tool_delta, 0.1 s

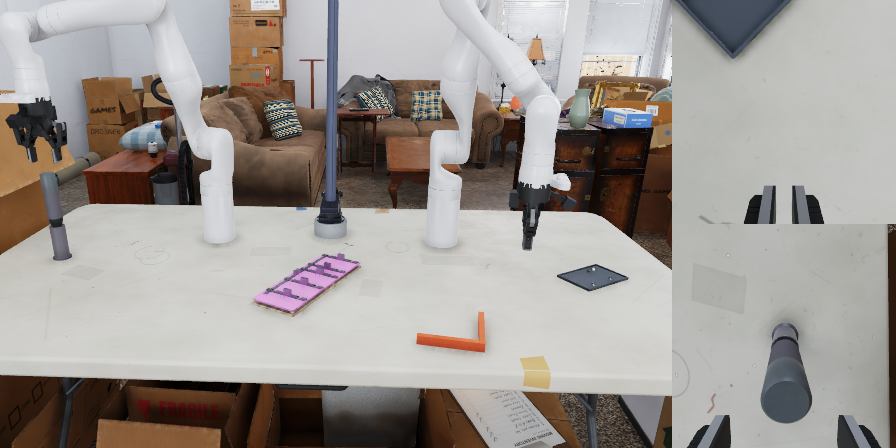R -751 299 1389, 1 100 0, -99 1 16, 61. L 469 474 1246, 0 100 0, -26 0 -97, 9. Camera 585, 0 33 94, 100 0 0

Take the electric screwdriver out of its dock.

R500500500500500500500 L526488499500500482501
